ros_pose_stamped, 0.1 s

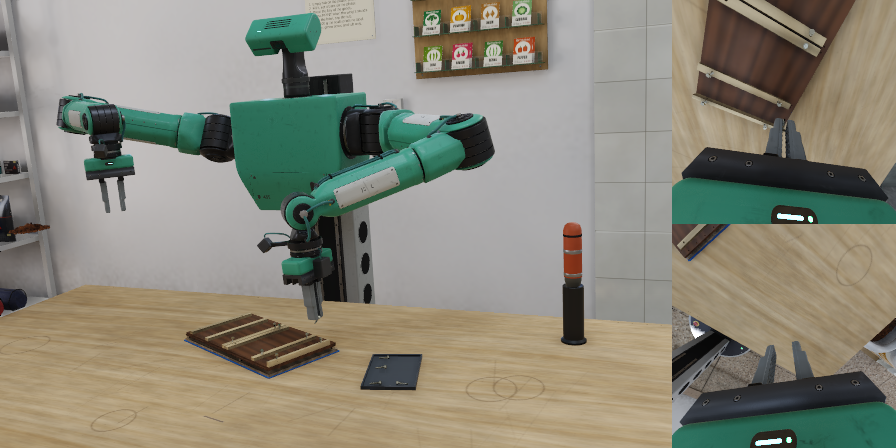R 482 -292 272, -1 0 -100, 70 -71 -1, 24. L 578 280 77, -1 6 -100, -99 16 2, 6. Base. Camera 1797 937 528, -88 -43 -19, -42 90 -8
right_pose: {position: {x: 0.4816, y: -0.2923, z: 0.2722}, orientation: {x: -0.925, y: -0.379, z: 0.003, w: 0.003}}
right_gripper: {position: 0.0244}
left_pose: {position: {x: 0.5777, y: 0.2801, z: 0.0773}, orientation: {x: -0.649, y: 0.760, z: 0.025, w: 0.017}}
left_gripper: {position: 0.0060}
base: {forward: 0.0000, left: 0.0000, turn_left: 0.000}

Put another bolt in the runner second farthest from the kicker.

right_pose: {position: {x: 0.4816, y: -0.2922, z: 0.2720}, orientation: {x: -0.925, y: -0.379, z: 0.002, w: 0.003}}
left_pose: {position: {x: 0.5642, y: 0.2383, z: 0.0781}, orientation: {x: -0.623, y: 0.775, z: 0.073, w: 0.075}}
left_gripper: {position: 0.0000}
